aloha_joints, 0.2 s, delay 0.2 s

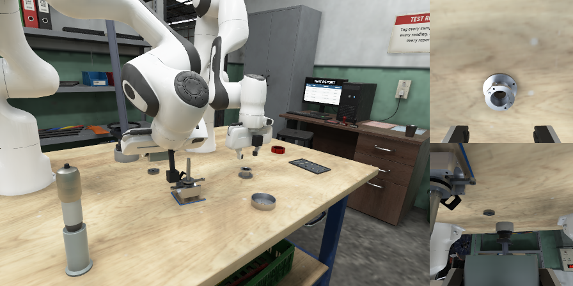R joints -6 25 33 117 17 81 34, 431 -83 171, -74 17 -65, -23 -97 1, 63. L joints 7 3 4 161 -1 16 5, 423 290 89, 0 0 -100, 11 99 0, 62. Camera 1004 -402 389, -71 64 -28, 66 75 5
[0.121, 0.058, 0.066, 2.814, -0.015, 0.271, 0.095, 0.77, -0.108, 0.445, 0.582, 2.042, 0.301, 1.405, 0.592, 0.78]

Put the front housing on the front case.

[0.127, 0.136, 0.055, 2.810, -0.066, 0.194, 0.080, 0.77, -0.002, 0.564, 0.594, 1.888, 0.303, 1.399, 0.699, 0.66]
